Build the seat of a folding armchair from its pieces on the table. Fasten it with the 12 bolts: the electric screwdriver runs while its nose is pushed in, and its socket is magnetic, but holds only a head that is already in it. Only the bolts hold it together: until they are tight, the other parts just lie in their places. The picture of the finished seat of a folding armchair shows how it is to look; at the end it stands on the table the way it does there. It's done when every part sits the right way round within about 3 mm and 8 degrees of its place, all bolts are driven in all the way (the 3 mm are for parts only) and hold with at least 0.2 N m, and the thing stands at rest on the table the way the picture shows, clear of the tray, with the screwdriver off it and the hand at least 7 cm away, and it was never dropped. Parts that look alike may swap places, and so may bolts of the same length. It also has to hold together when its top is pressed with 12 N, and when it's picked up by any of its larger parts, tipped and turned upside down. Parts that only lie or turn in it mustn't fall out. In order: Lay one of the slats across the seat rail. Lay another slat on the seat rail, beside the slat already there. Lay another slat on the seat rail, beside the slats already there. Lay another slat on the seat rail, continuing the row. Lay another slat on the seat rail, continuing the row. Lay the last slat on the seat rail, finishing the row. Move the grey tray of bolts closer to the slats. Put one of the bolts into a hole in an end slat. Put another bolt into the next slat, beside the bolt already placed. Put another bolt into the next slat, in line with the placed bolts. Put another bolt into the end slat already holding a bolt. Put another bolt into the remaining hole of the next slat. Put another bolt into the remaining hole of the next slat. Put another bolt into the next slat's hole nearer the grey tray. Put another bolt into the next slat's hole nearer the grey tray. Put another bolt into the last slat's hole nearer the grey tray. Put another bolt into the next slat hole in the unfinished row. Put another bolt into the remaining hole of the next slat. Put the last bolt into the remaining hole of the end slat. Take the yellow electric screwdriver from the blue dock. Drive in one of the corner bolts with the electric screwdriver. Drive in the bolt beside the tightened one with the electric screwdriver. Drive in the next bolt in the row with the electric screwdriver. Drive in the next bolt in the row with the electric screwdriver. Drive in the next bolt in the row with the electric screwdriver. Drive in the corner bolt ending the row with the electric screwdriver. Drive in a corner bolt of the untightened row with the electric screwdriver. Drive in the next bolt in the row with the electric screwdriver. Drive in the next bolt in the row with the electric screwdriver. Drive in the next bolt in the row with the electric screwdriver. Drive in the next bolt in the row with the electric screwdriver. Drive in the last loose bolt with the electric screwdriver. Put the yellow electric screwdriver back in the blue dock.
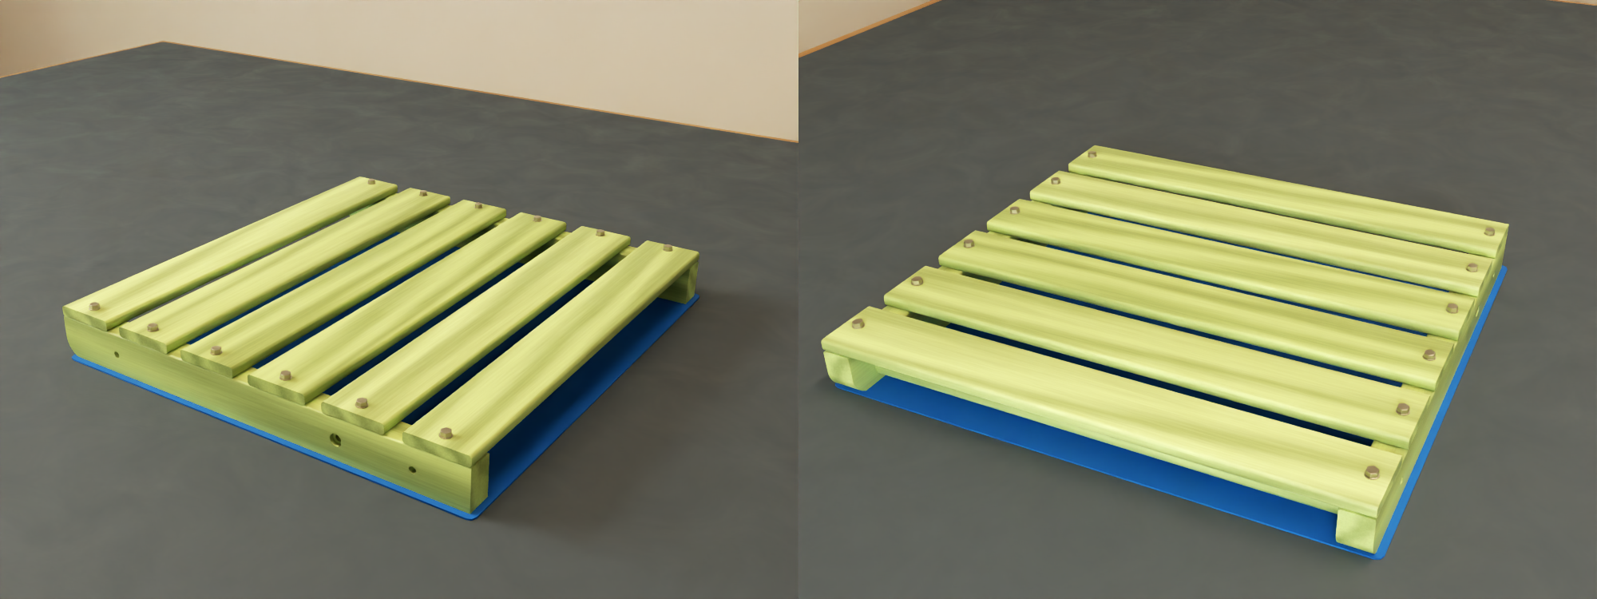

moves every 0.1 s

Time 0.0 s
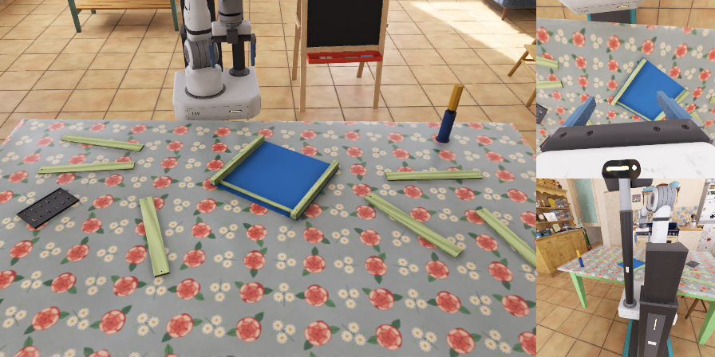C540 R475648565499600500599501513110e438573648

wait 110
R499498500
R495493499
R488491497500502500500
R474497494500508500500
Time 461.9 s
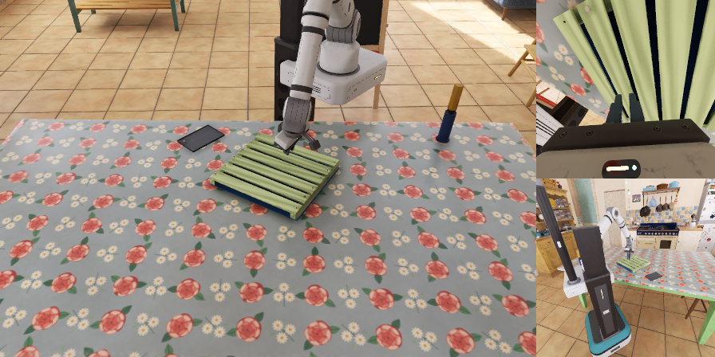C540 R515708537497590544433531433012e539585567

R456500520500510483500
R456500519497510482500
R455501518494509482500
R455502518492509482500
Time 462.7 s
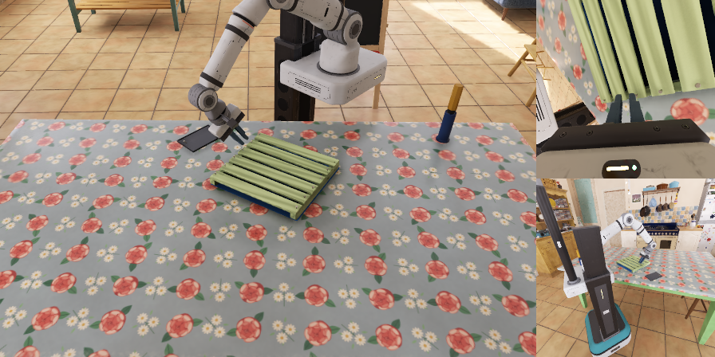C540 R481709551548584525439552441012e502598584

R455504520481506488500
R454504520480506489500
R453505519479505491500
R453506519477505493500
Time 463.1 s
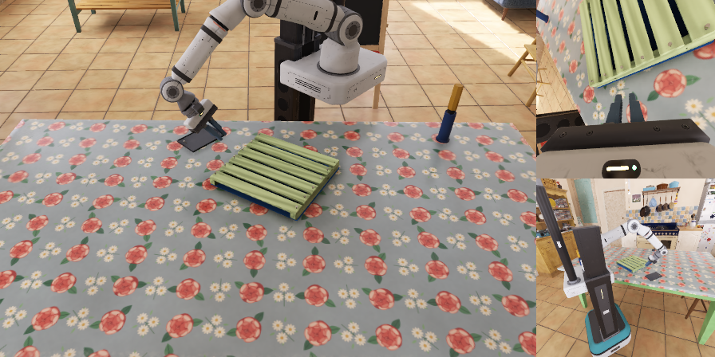C540 R461711560565576496443545431012e487609597

R454506520476504496500
R455507521477504499500
R456508520478503502500
R460508518479503503500
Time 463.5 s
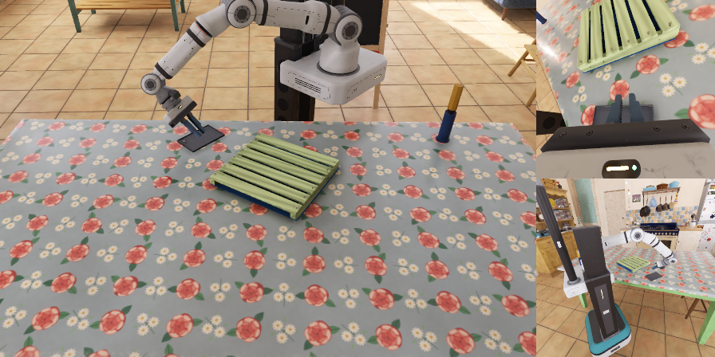C540 R442714568566568469440523423012e476622610

R467508514483502504500
R474508511487501504500
R480507507491501504500
R485507505493501503500
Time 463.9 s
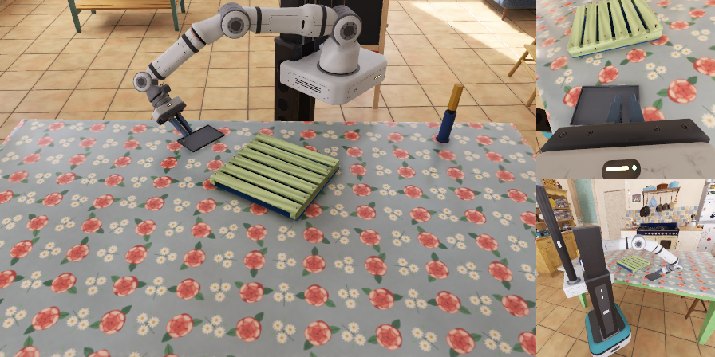C540 R430717573563563455438505421012e472633618

R489506504496501502500
R493506503498501502500
R495504501
R498504501
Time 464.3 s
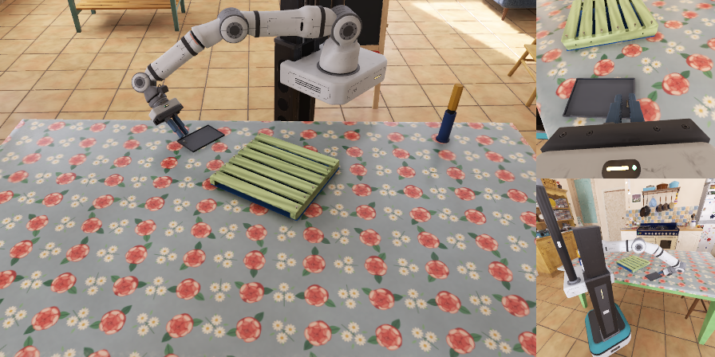C540 R427719574561563451438500422012e471637620

R499504500
R499503500
R500502500500500499500
R500501500
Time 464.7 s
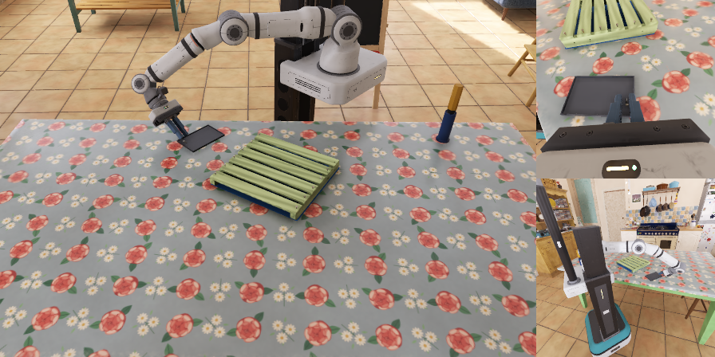C540 R427720574561563451438500422012e471640620

hold
hold
hold
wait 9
R500501499500502500500
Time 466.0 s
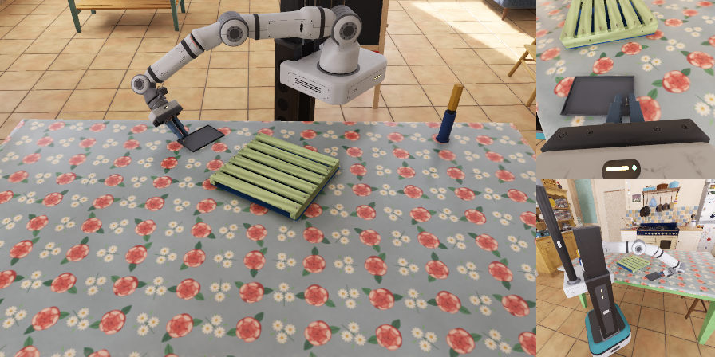C540 R427721574561562451437500422012e471640620

R499504498500505500500
R499505499500506500500
R499504500
R500502500
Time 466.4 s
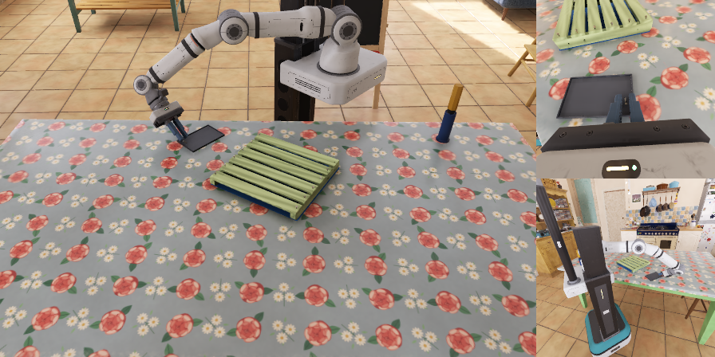C540 R426722574558562448433500426012e471639621

R501502499
R501503499
R500503500
R500503500
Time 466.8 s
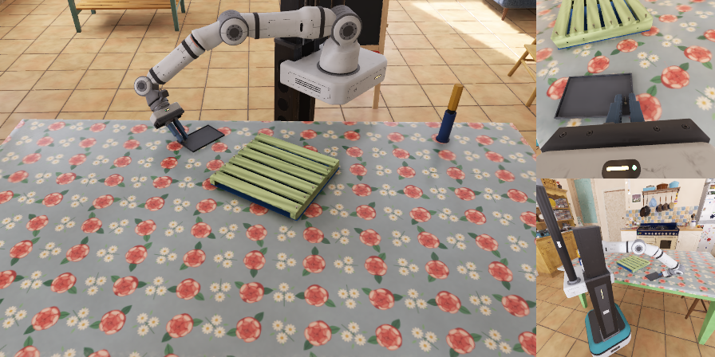C540 R426723573558562448433500426012e471640621

R500502500
R500502500
R500500500
hold
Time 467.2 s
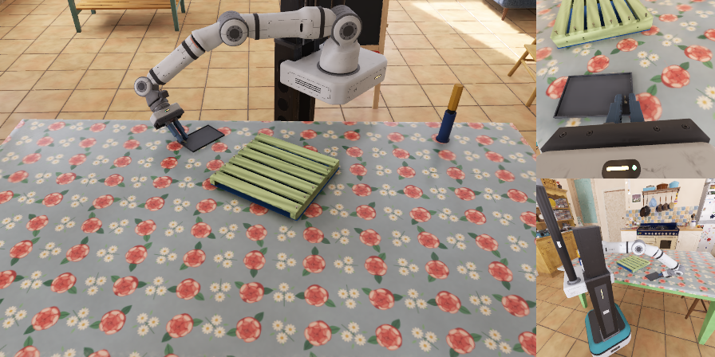C540 R426724573558562447433500426012e471640621

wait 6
R500499500
R501499501
R502499502
R503500502
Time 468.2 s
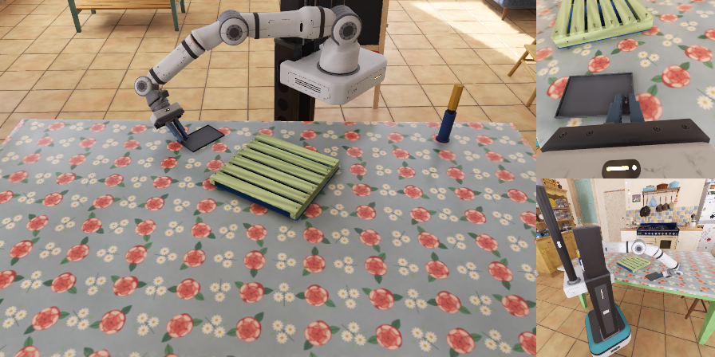C540 R427723574558562448433500426012e471639621

R503500502
R503500502
hold
R501501501
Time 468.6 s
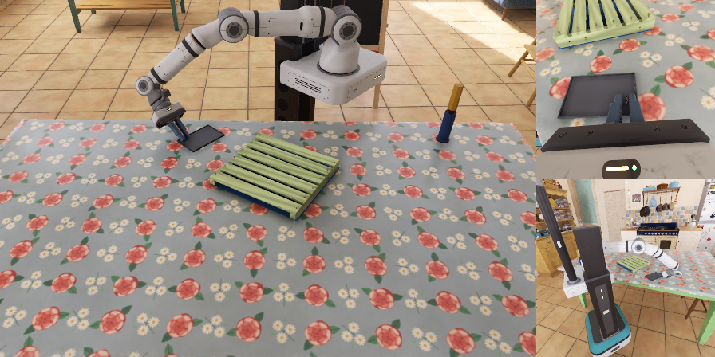C540 R428724575558562448433500426012e471637621

hold
R500499500
R500497500
R499496499
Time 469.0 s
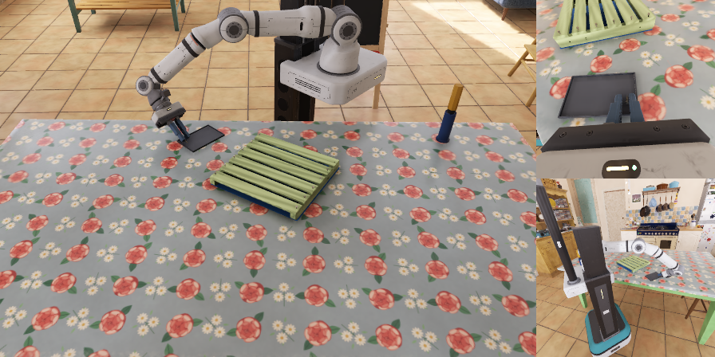C540 R428723575558562448433500426012e471637621

R498496498
R498496497
hold
hold
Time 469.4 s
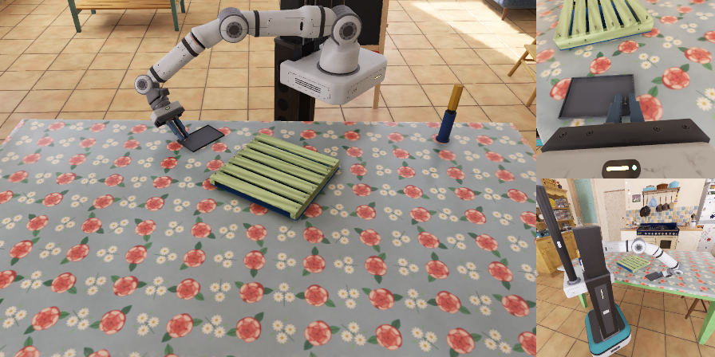C540 R427722574558562448433500426012e471637621

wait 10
R501501500500502500500
R502502501500505500500
R502503502500508500500
R502503502500508500500
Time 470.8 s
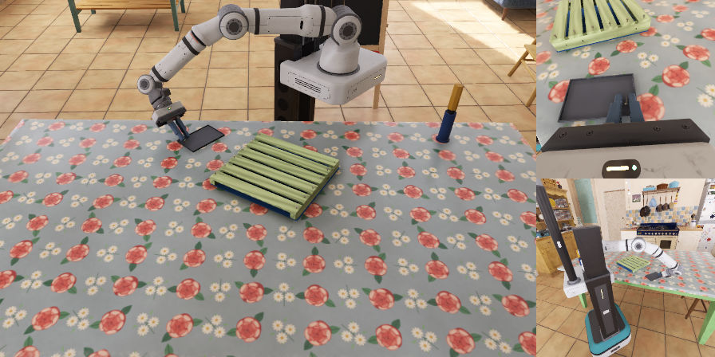C540 R428723574556562445430500429012e471634622

R501503500
R500503500
R500503500
R500503500
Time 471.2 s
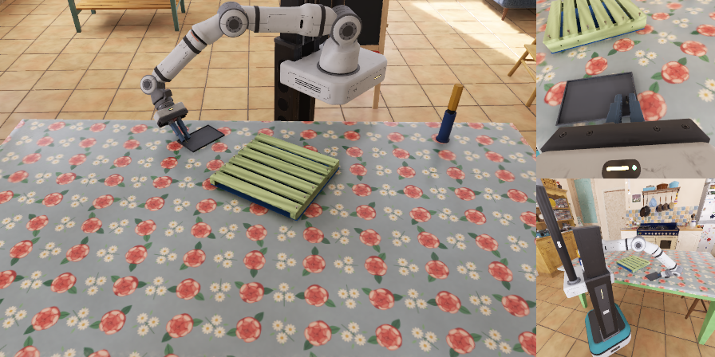C540 R428724575553562442426500433012e471633623

R500502500
R500500500
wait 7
R500500500500500500488
hold
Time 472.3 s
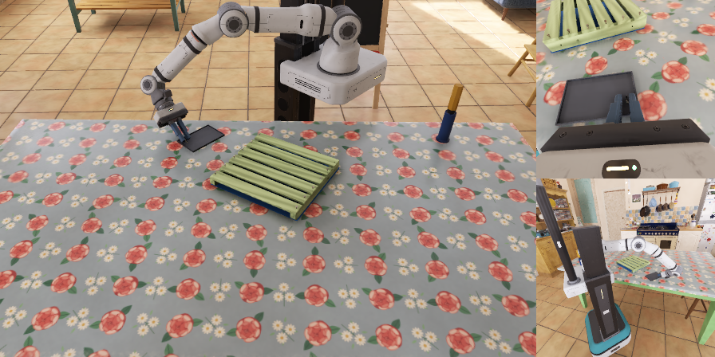C540 R428724575553562442426500433011e471633623

hold
hold
hold
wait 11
R500497500
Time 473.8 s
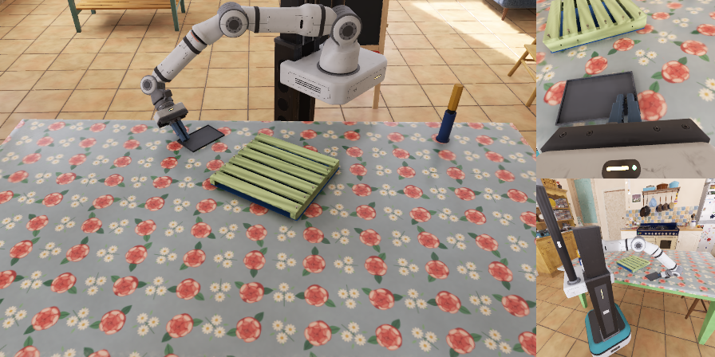C540 R428724575553562442426500433006e471633623

R500491500
R504484499502500499500
R510478497506500498500
R522477492512500496500
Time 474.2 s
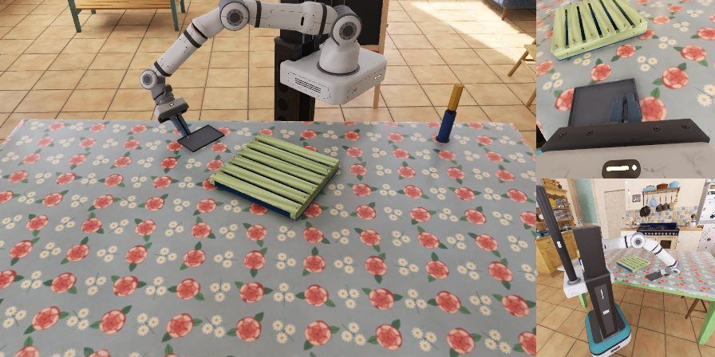C540 R430718574553564445426505433006e472627622

R535479487517499495500
R546483484520497494500
R549487484522496495500
R550489485524496497500
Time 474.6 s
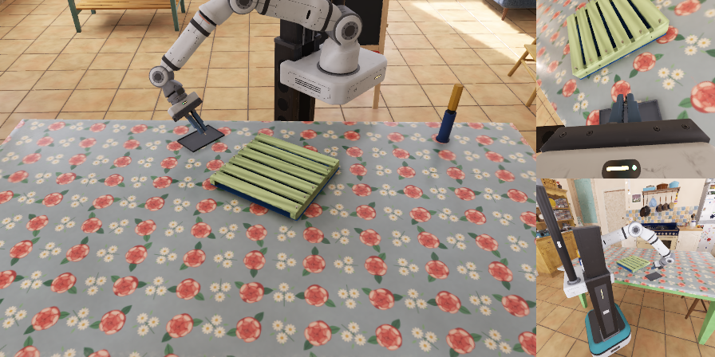C540 R448711568559573466429528436006e479610612

R550490485524496499500
R550491484524496502500
R548493483523495504500
R547494483522494506500
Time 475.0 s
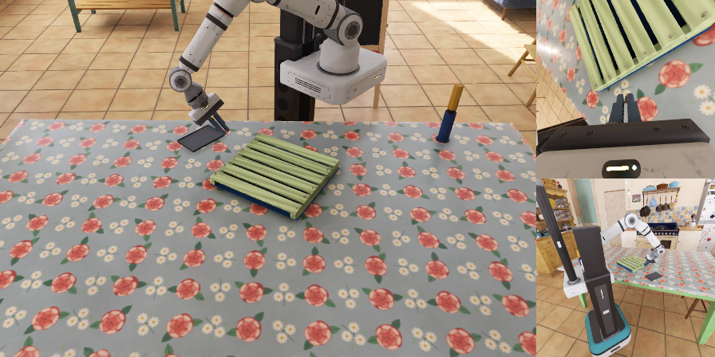C540 R468708562557582496431545444006e491597600

R547496483520494508500
R547497483519493511500
R547497483518493513500
R547496484516492514500
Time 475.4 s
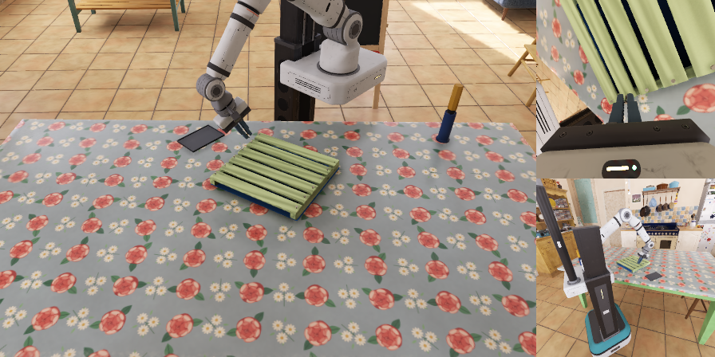C540 R487707555542588523428547450006e507588587

R547496485513491515500
R547496486510490515500
R547498486508490516500
R546499485506490516500
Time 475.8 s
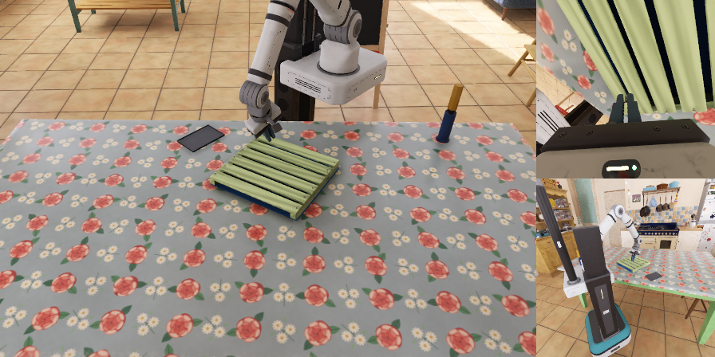C540 R504706550521590537426539446006e525581578

R546500484504490516500
R546500483502489516500
R547500484500488515500
R548501484498488514500
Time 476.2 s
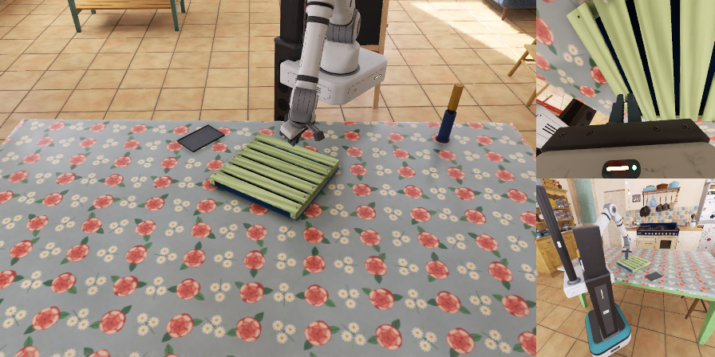C540 R525706543491591541428522434006e544578572

R548502483496488513500
R546503483495488512500
R545502485494488510500
R540502489494490507500
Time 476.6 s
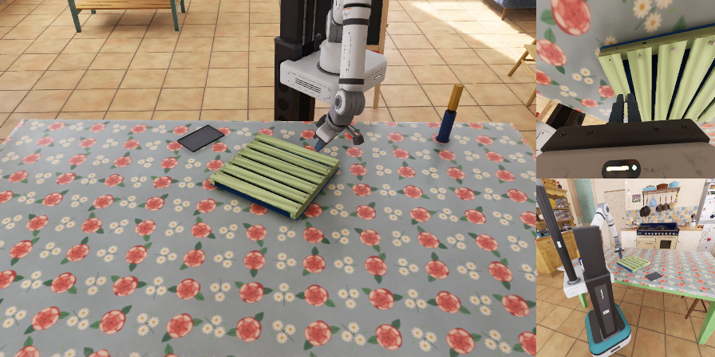C540 R544707537470590531438506422006e563576569

R534503490495492505500
R526504492496494503500
R520505494497495502500
R514505496498496501500
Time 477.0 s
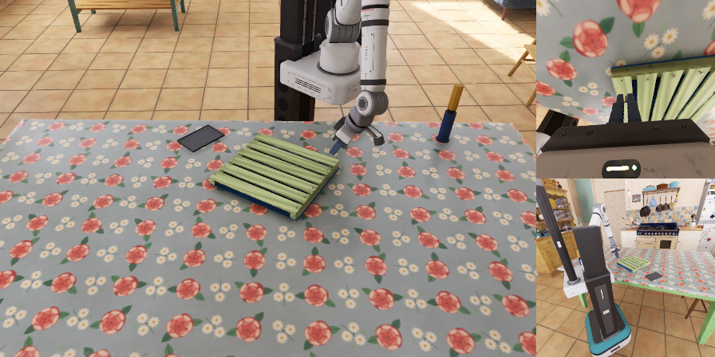C540 R554709534463590523445499416006e572576569

R510506497500497501500
R506505498
R504505499
R502504500
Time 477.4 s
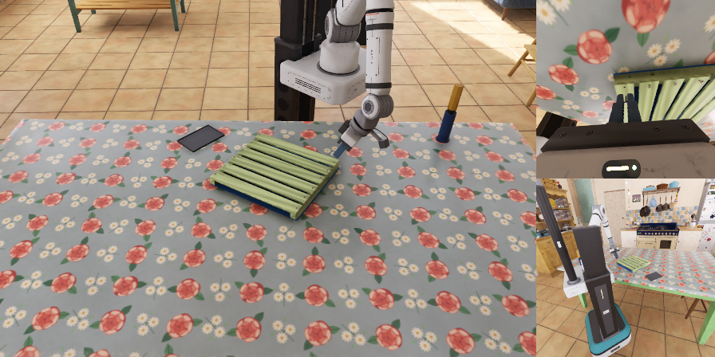C540 R557711533462590523447499415006e575578568

R501504500
R500503499501499500500
R500502500
R500502500
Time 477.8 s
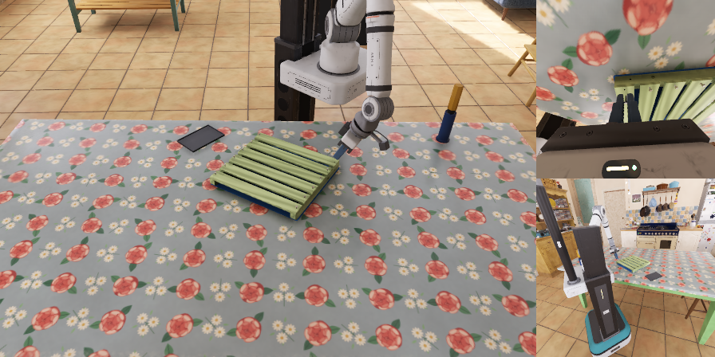C540 R557712533462590523447500415006e575579566

hold
hold
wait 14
R500501500
R500504501
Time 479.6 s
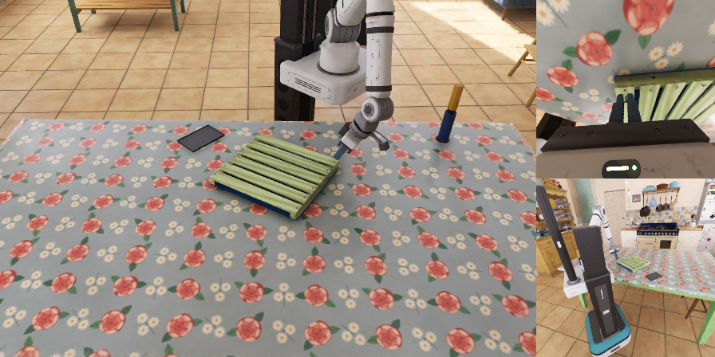C540 R557712533462590523447500415006e575579566

R500506501
R500506501
R500505501
R500503501
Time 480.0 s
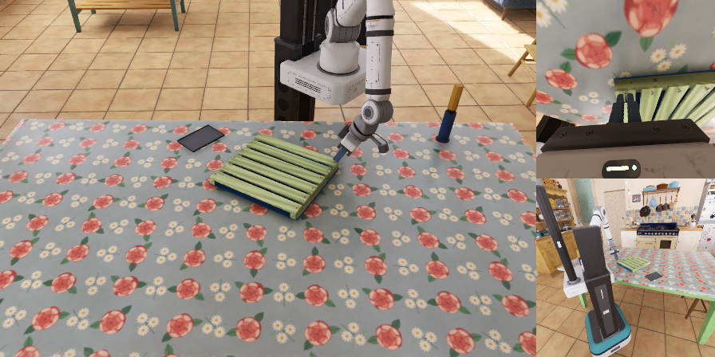C540 R557715533462590523447500415006e575581565

R501502501
R501502500
R500503500
hold
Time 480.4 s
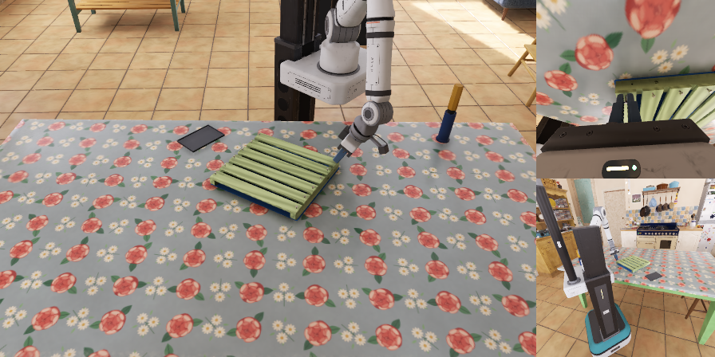C540 R557716533462590523447500415006e575581564

R500502500
hold
hold
R500500500
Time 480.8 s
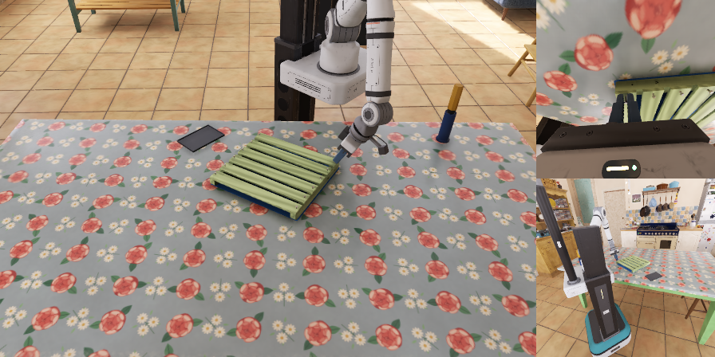C540 R557716534462590523447500415006e575582564

hold
hold
hold
hold
